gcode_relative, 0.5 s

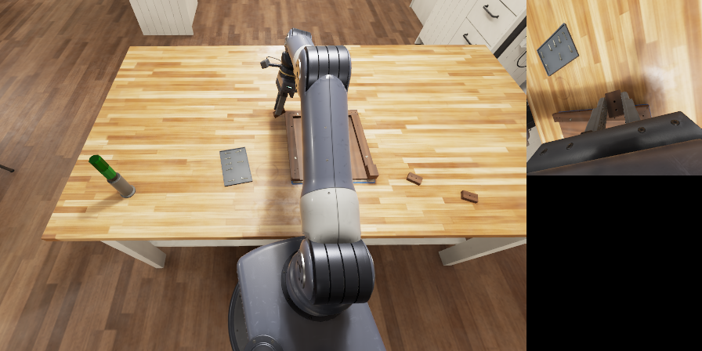R 644 -58 842, -24 30 -92, 95 -12 -29, 28. Base. Camera 9 138 1480, 50 -11 -86, -22 -98 0

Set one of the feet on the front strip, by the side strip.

G91 G1 X20.9 Y-55.6 Z-10.2 A24.9 B-16.5 C-11.0 S17.9
